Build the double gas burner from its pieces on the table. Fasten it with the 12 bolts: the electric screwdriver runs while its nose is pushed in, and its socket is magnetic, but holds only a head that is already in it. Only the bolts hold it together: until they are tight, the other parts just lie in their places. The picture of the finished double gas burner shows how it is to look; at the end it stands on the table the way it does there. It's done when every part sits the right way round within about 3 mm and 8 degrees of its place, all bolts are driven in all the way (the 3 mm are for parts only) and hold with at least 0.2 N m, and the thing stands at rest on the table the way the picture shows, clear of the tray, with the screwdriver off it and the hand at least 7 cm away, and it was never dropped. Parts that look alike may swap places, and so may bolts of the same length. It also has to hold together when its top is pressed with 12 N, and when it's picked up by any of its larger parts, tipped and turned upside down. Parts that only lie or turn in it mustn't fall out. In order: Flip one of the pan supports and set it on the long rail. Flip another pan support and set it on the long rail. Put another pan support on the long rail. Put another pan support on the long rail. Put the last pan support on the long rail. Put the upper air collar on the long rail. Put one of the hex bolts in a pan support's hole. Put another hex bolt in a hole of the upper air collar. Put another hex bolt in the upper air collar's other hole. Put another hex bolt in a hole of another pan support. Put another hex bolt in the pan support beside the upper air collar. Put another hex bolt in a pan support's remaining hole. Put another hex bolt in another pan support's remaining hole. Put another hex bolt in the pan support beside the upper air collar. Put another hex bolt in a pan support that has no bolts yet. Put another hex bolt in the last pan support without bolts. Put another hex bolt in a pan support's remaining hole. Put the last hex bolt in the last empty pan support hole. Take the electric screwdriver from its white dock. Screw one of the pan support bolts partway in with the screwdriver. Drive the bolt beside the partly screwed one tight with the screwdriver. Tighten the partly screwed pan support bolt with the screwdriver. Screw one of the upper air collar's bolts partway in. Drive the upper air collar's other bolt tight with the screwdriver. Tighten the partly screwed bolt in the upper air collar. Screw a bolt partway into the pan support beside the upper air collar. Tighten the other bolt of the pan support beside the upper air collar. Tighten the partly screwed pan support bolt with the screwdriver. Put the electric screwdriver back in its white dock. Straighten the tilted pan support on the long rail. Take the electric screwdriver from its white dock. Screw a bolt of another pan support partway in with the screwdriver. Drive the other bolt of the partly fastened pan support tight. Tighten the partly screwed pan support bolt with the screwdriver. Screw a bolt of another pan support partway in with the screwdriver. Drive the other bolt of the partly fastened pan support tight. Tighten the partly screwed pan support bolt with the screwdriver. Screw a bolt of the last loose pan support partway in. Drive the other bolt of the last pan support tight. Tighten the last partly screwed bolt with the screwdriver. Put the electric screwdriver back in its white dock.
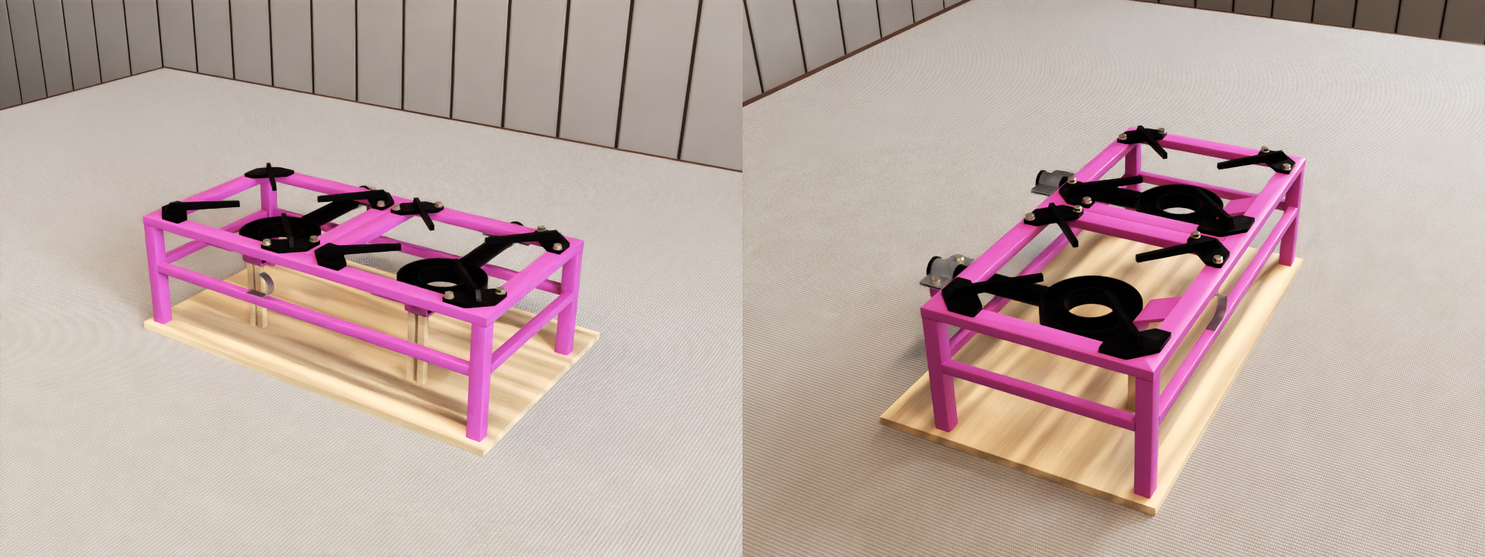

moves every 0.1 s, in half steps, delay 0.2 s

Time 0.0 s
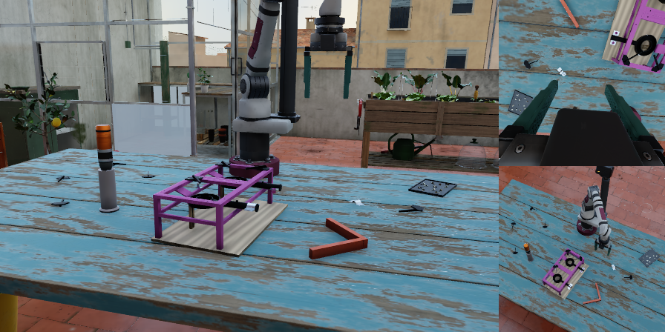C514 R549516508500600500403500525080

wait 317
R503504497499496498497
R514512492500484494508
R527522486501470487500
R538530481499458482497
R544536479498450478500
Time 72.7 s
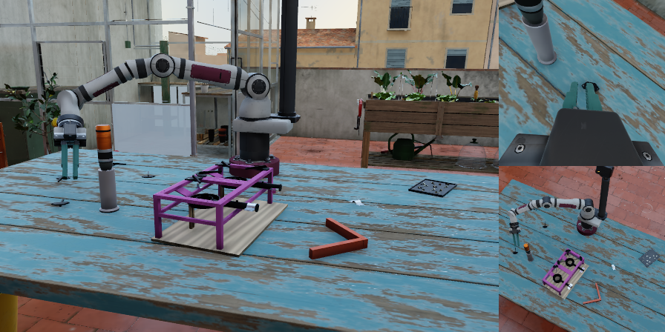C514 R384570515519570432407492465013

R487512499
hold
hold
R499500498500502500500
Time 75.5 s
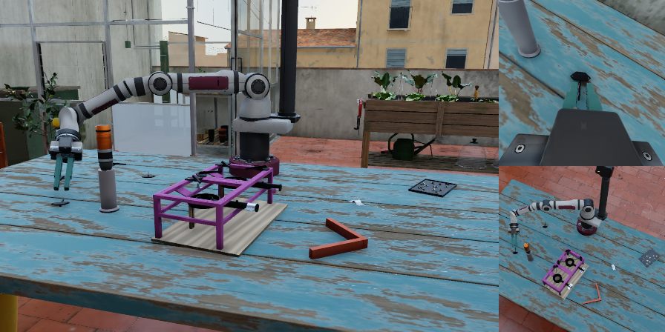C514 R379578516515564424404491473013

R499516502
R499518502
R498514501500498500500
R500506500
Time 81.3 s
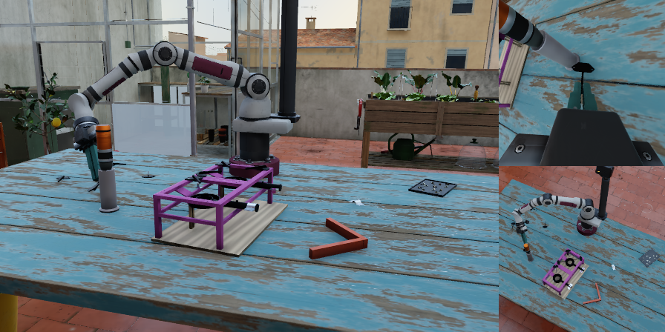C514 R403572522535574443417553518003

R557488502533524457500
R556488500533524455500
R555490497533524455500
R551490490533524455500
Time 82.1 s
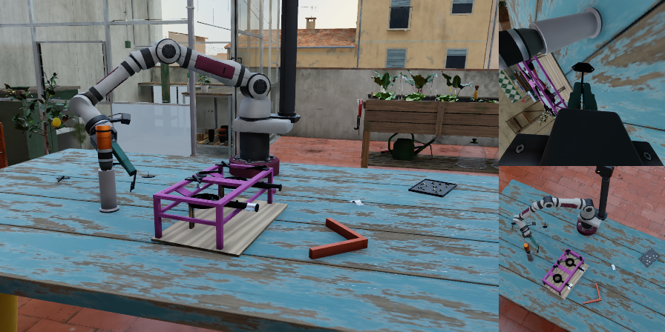C514 R427567520564565460478566572003

R538504487533520455500
R537510491533518455500
R538516495535516457500
R537520500536514458500
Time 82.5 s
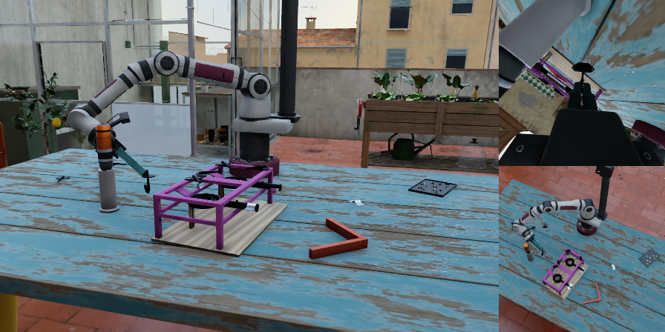C514 R436567516578550462511548587003

R537522504536512458500
R528522504532510466500
R520524503524506476500
R507524502515504485500
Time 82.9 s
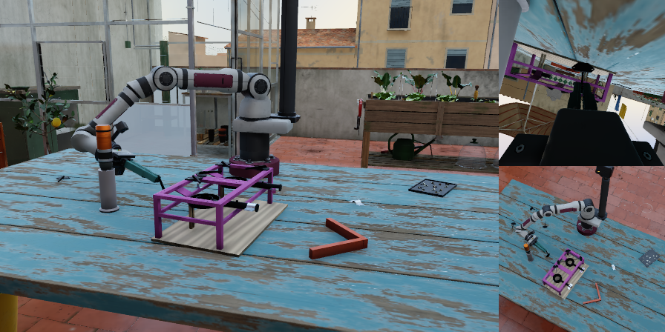C514 R444571516588533465532516594003

R493522504
R485518504
R485518504499500502508
R487518506501500504500
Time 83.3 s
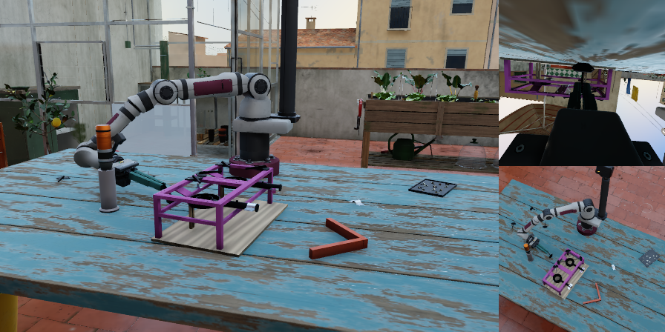C514 R445576517590526465536500593003

R485518506502500508500
R487520504503500510500
R488520501503500510500
R490518501503500510500
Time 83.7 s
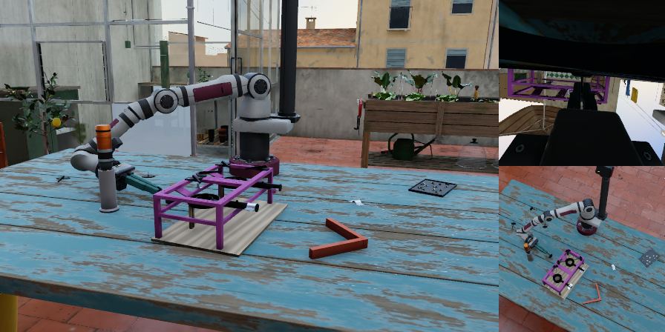C514 R442579518590528466536500593003

R490514503503500510500
R492508502502502508500
R494504502502500506514
R496502501503500503511
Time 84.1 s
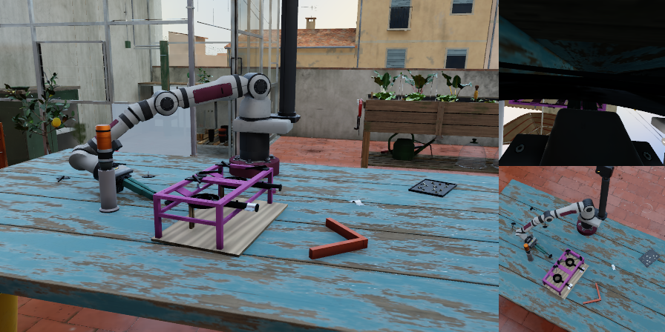C514 R440583519588535467535500594003

hold
hold
hold
hold
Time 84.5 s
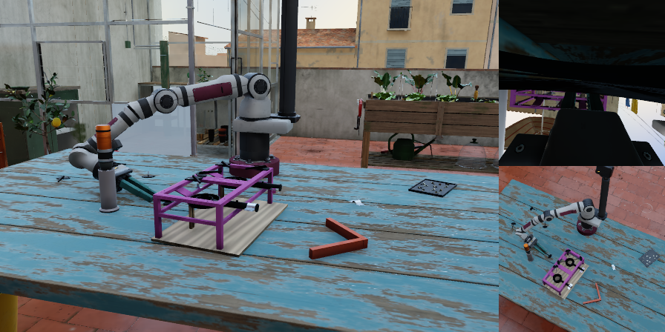C514 R439584519586538467536500593014

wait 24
R500492500
R500470500
R500458500502498506503
R500464500510496522500
R504476501519496536500
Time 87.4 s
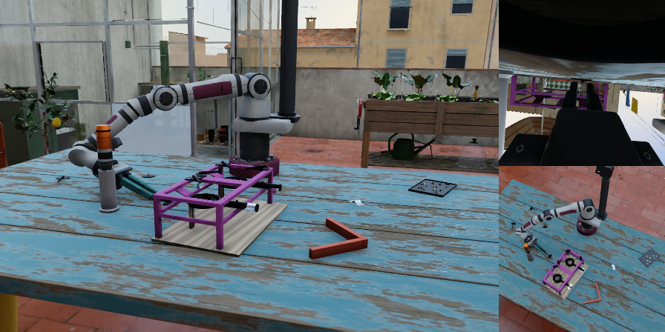C514 R439581519586538467536500593014

R509484504523496545497
R514490504525498551500
R511494501521500552500
R508494498517502553500
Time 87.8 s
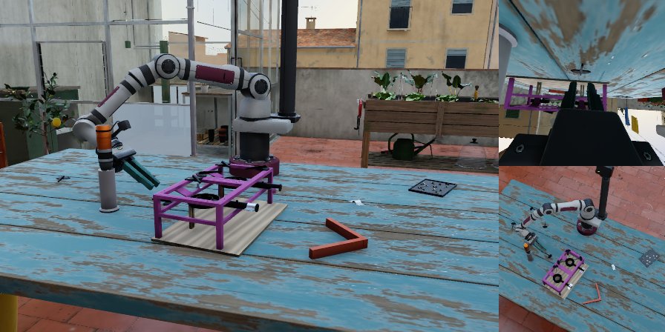C514 R441575519575561474534497594017

R509490493517502551500
R507490490513500546500
R505502490509498533500
R504510493506498521500
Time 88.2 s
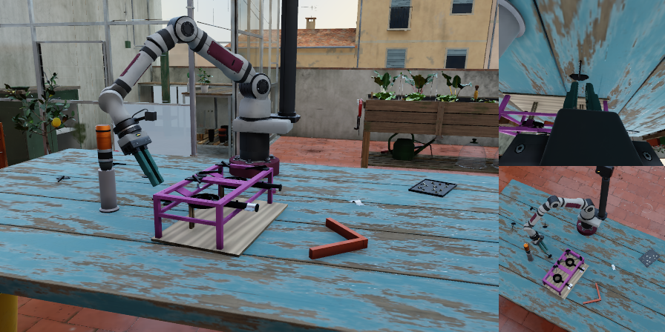C514 R443574519545588484537498593012

R503508497
hold
R500500500500500500500
hold
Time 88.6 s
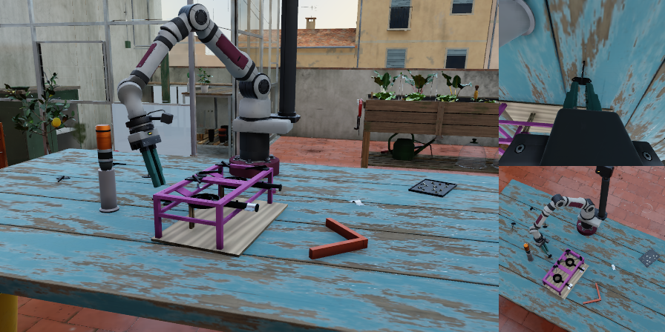C514 R444575517529595489537500593012

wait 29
R502510499
R502524499
R502528499
R502524501
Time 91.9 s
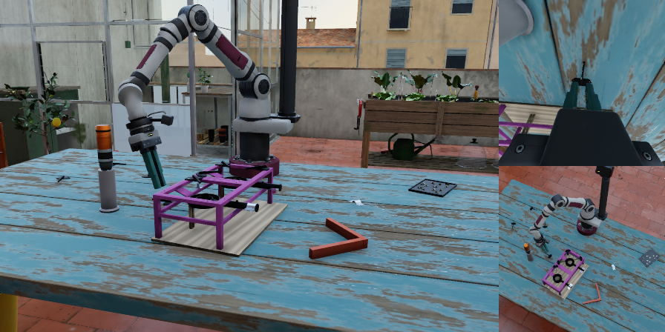C514 R444576517529595489537500593012

R501520502
R500518500
R500518500
R500518500
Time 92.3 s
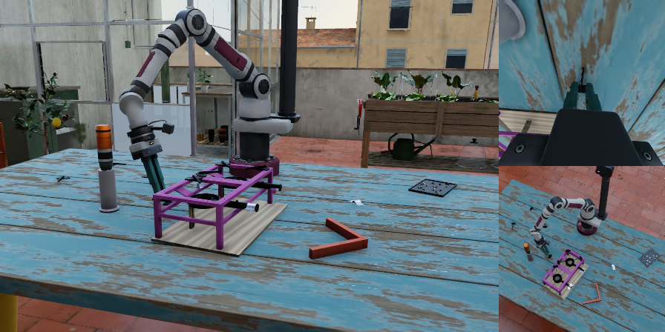C514 R445582517529595489537500593012

R500514500
R498508501500500500503
hold
R500502500
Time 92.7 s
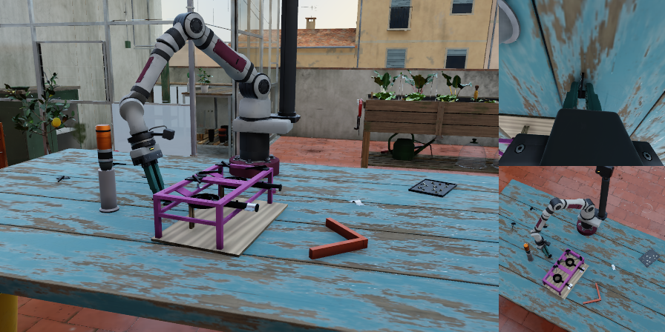C514 R445585517529595489536500593012

R500502500501500502485
hold
hold
hold
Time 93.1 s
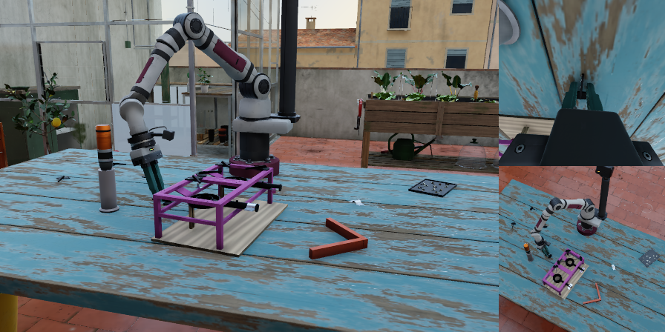C514 R444585517528595489536500593015

hold
hold
hold
hold
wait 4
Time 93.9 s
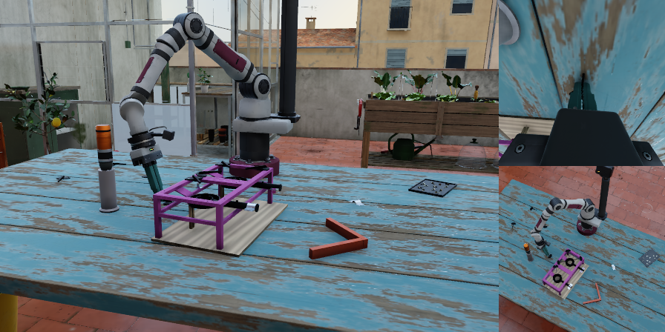C514 R444585517528595489537500593002

hold
hold
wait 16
R499486498
R500464494498498499500
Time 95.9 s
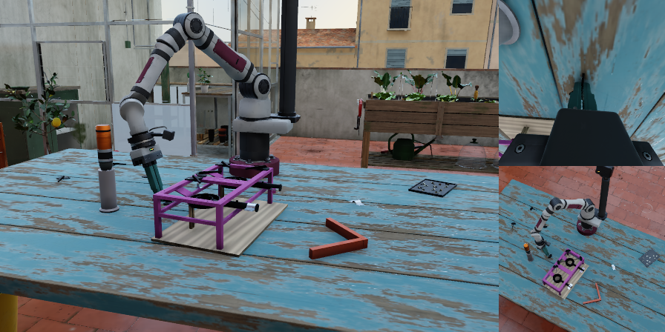C514 R444585517528595489536500593002

R508442483495492497500
R518428470494482493500
R532420458493474491500
R538416452494470493500
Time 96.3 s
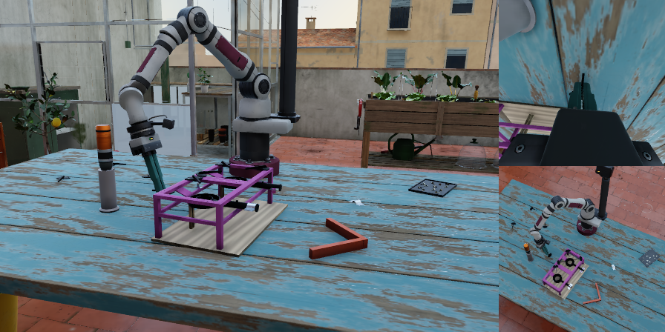C514 R446576514530595488532502595003

R544420450495472495500
R545426454498476499500
R552438450499476504500
R563456443498474507500
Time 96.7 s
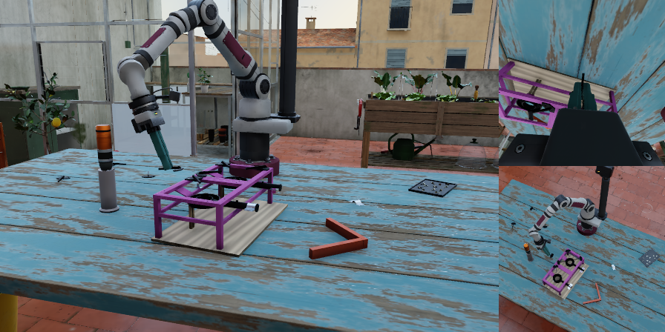C514 R454558504535593491512505599003

R570474438497474505500
R574486437496472501500
R577496436499470498500
R582504437503468497500
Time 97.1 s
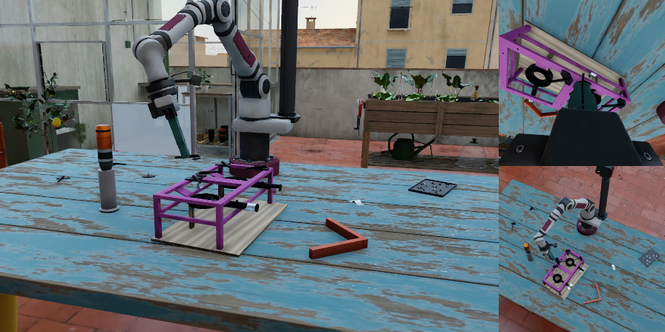C514 R468550492531595497493506600003

R579510440506468498500
R573516442504470501500
R558522454503478503500
R539528470501486504500
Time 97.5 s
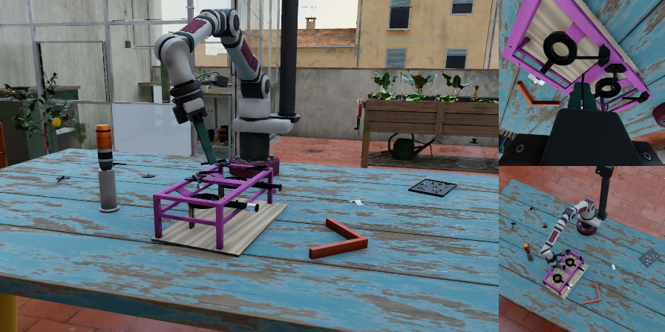C514 R485550479531595508469502595003

R520524484499494502500
R509512493
R501504498
R499500498500500500500
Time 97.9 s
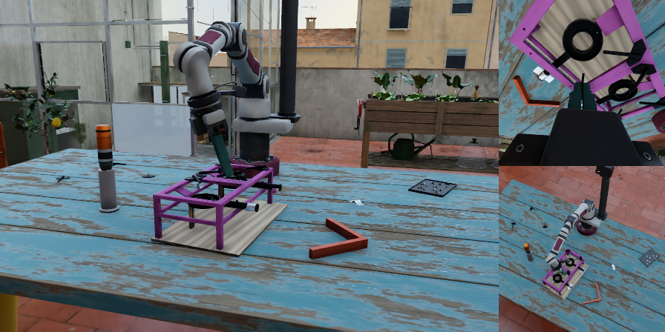C514 R492555473528595512460500592003

hold
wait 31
R500502500
R501512498500500506500
R503520497500500508500
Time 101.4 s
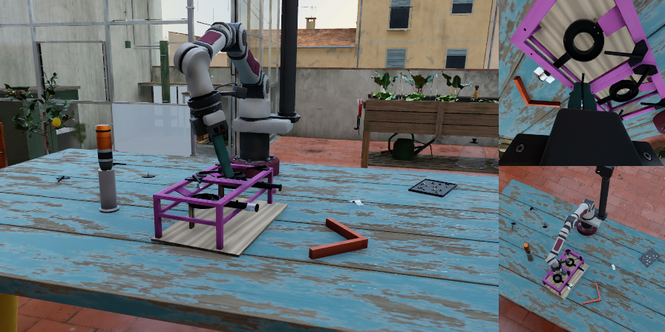C514 R492555473527595512460500592003

R501520498500500506500
R500516500
R500510500
R500504500500500500514
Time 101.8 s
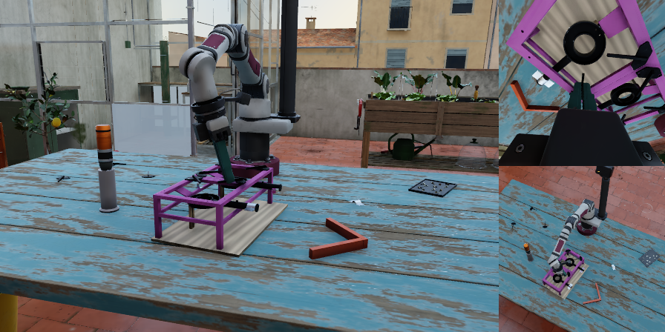C514 R492559472523596512461498592003

R500502500500500500511
hold
hold
hold
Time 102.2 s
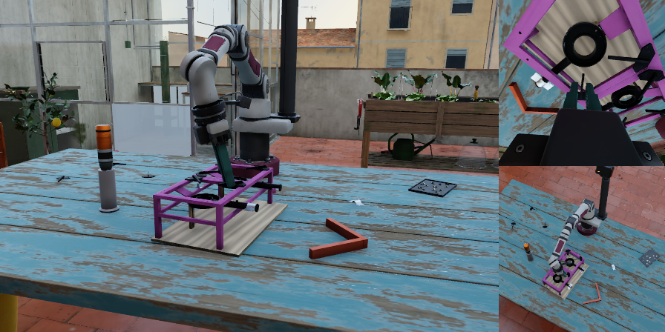C514 R492560472523597512460498592017

hold
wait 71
R498492501
R497472503500502500500
R487458512502506499503
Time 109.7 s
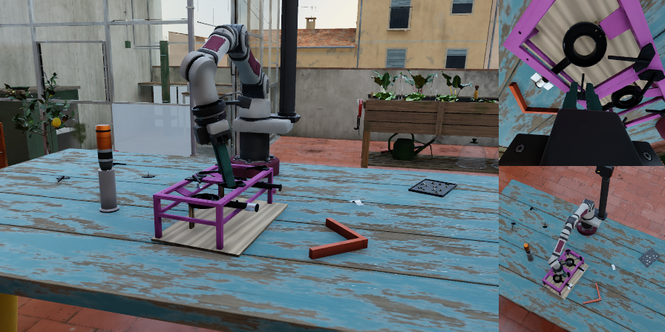C514 R492560472523597512460498592013

R462460536506514498500
R446470557510524497500
R439482571510530499500
R440494582511530501496
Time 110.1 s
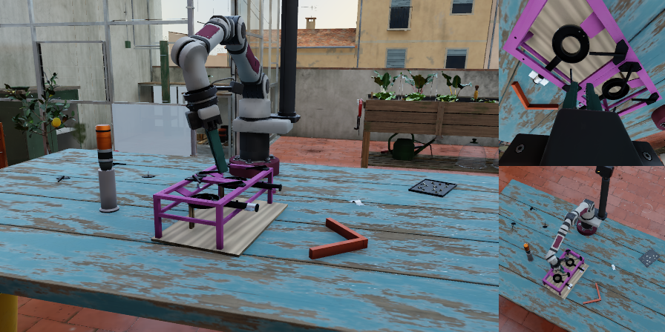C514 R487552478525596512468497595017

R446502586511532501500
R448506588509536504500
R451508591506538507507
R452508595505538509500
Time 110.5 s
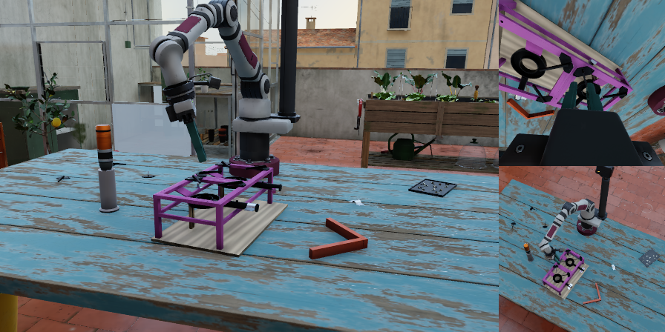C514 R474551495528595511492491599012

R452510593505538511500
R449512590505538511500
R446516588503538510500
R446518586503536510500
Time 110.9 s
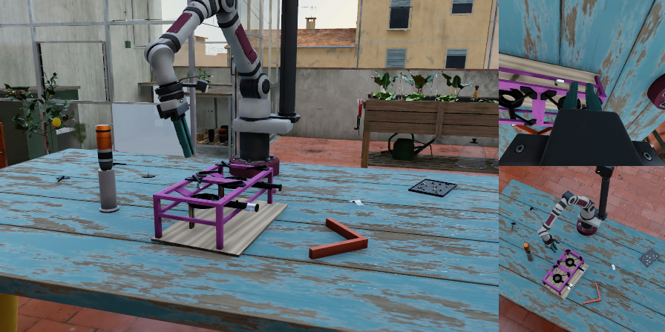C514 R464553515525597505522489597013

R444520587503534510500
R444520587500532508500
R445520591502534508500
R447522590503534510500
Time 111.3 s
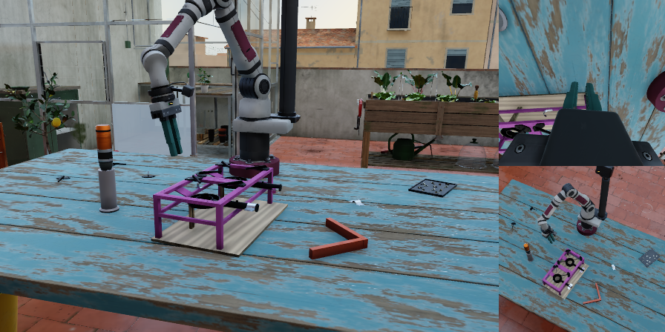C514 R452557534520598499548491587013

R448526586503534512500
R449526583505536511500
R449524583505538509500
R448522586505540509500
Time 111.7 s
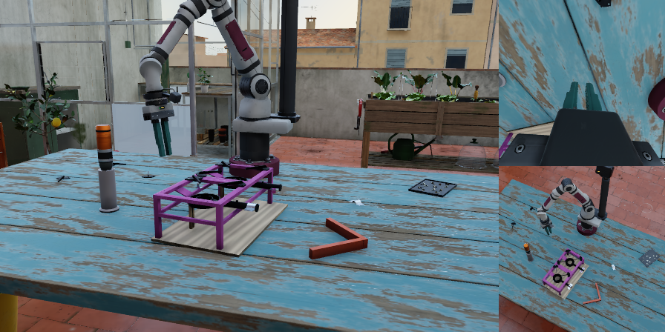C514 R440563553513599495569495572013

R444524587505542509500
R443526583504544507500
R446528580506542507500
R452528572506538507500
